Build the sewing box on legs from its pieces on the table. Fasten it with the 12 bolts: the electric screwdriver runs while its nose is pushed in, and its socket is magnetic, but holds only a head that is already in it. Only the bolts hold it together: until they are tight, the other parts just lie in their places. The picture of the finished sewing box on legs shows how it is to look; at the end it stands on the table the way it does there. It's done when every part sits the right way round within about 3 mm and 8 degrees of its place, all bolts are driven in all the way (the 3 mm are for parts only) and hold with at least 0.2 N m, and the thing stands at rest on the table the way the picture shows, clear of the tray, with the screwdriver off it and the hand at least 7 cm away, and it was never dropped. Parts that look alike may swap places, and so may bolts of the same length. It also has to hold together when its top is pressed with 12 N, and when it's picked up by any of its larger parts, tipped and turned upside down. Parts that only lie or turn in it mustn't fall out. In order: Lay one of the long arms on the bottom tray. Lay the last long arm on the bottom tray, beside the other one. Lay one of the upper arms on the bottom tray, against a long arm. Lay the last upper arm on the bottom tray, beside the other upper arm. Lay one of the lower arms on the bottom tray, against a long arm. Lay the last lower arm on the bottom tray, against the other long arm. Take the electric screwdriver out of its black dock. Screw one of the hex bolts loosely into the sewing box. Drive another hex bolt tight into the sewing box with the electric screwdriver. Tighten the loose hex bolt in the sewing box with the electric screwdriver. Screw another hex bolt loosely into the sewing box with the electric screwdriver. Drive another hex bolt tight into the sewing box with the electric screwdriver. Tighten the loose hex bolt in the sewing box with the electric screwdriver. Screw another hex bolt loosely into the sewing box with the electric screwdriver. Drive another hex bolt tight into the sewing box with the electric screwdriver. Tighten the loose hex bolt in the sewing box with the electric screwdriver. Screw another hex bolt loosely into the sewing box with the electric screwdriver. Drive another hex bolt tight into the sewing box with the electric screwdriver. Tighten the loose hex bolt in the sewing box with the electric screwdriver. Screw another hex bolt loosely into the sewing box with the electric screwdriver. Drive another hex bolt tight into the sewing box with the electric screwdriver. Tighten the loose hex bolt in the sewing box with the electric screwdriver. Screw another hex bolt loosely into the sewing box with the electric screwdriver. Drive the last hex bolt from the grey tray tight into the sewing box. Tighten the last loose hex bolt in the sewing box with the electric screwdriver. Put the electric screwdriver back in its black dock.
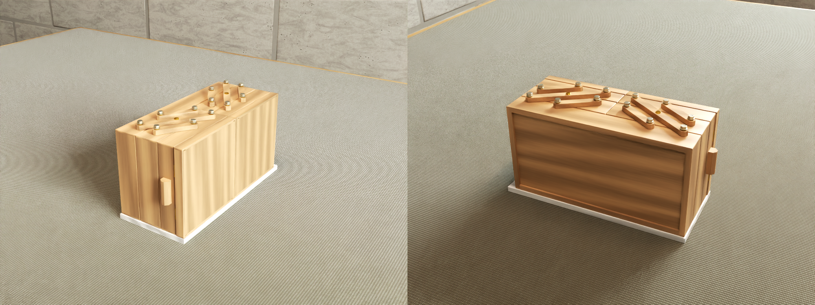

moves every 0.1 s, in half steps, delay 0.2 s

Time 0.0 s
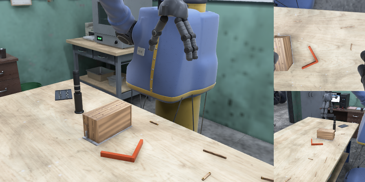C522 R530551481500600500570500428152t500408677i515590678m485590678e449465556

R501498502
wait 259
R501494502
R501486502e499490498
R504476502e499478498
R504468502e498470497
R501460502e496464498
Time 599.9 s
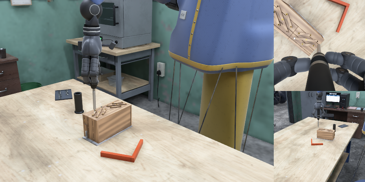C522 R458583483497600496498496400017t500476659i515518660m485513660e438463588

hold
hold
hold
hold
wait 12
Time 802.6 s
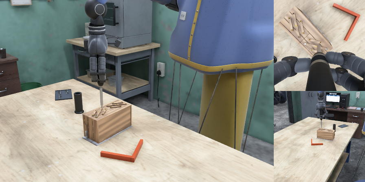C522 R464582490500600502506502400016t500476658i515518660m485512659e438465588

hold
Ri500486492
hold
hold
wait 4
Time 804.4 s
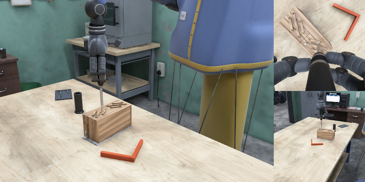C522 R464582490500600502506502400016t500476658i515518660m485512659e438465588

hold
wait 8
Rt500512495
hold
hold
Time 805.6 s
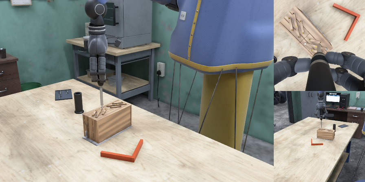C522 R464582490500600502506502400016t500476658i515518660m485512659e438465588

Rt500512494
hold
hold
hold
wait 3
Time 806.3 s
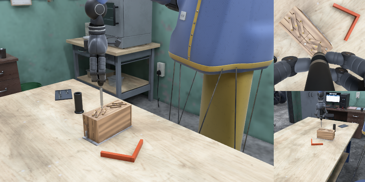C522 R464582490500600502506502400016t500476659i515518660m485512660e438465588

hold
hold
hold
hold
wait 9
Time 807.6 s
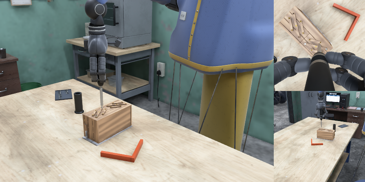C522 R464582490500600502506502400016t500476659i515518660m485512660e438465588

hold
hold
hold
hold
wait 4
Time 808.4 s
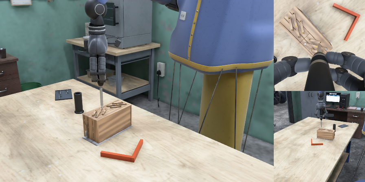C522 R464582490500600502506502400016t500476659i515518660m485512660e438465588

hold
hold
hold
hold
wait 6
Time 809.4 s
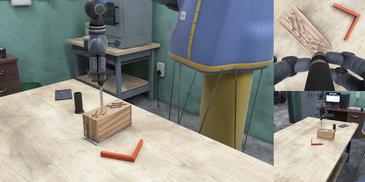C522 R464582490500600502506502400016t500476659i515518660m485512660e438465588

hold
hold
hold
hold
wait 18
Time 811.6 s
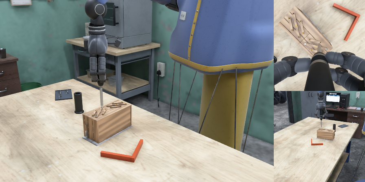C522 R464582490500600502506502400016t500476659i515518660m485512660e438465588

hold
hold
hold
hold
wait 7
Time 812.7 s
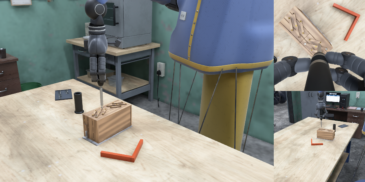C522 R464582490500600502506502400016t500476659i515518660m485512660e438465588

hold
hold
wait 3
Rm500495498
hold
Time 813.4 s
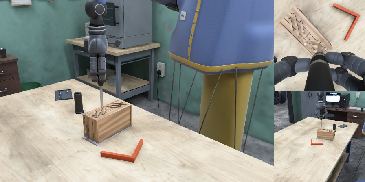C522 R464582490500600502506502400016t500476659i515518660m485512660e438465588

hold
hold
hold
hold
hold
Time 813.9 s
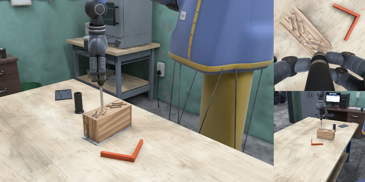C522 R464582490500600502506502400016t500476659i515518660m485512660e438465588

hold
hold
hold
hold
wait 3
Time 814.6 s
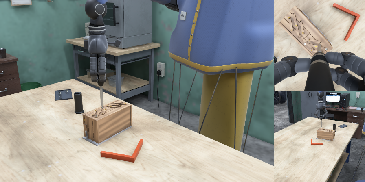C522 R464582490500600502506502400016t500476659i515518660m485512660e438465588

hold
hold
hold
hold
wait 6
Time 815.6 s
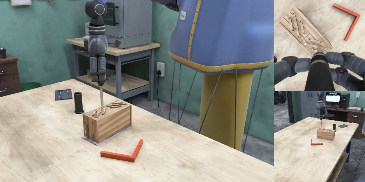C522 R464582490500600502506502400016t500476659i515518660m485512660e438465588

hold
hold
hold
hold
hold
hold
Rm500494497
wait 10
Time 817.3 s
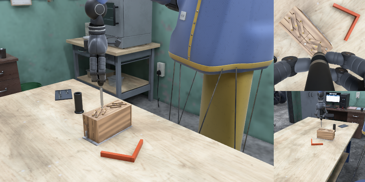C522 R464582490500600502506502400016t500476659i515518660m485512660e438465588

hold
hold
hold
hold
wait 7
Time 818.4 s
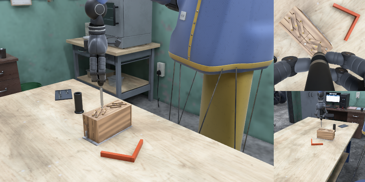C522 R464582490500600502506502400016t500476659i515518660m485512660e438465588

hold
hold
hold
hold
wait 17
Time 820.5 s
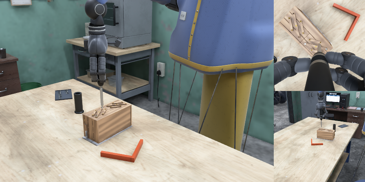C522 R464582489500600502506502400016t500476659i515518660m485512660e438465588

hold
hold
hold
hold
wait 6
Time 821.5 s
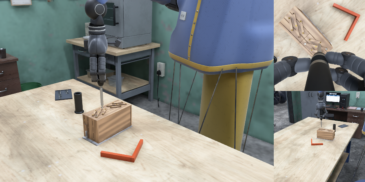C522 R464582490500600502506502400016t500476659i515518660m485512660e438465588

hold
hold
hold
hold
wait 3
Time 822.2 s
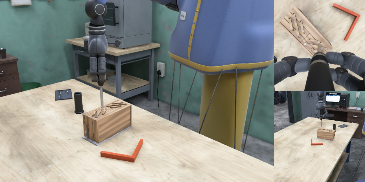C522 R464582490500600502506502400016t500476659i515518660m485512660e438465588

hold
hold
hold
hold
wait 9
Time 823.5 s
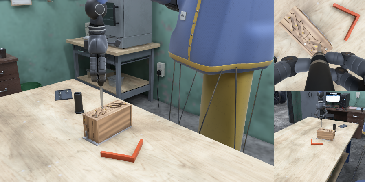C522 R464582490500600502506502400016t500476659i515518660m485512660e438465588

hold
hold
hold
hold
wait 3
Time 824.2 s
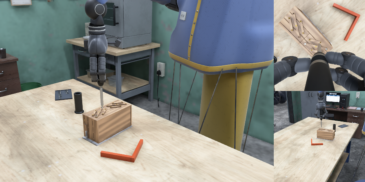C522 R464582490500600502506502400016t500476659i515518660m485512660e438465588

hold
hold
hold
hold
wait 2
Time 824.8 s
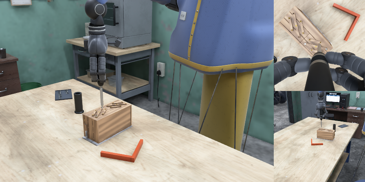C522 R464582490500600502506502400016t500476659i515518660m485512660e438465588

hold
hold
hold
hold
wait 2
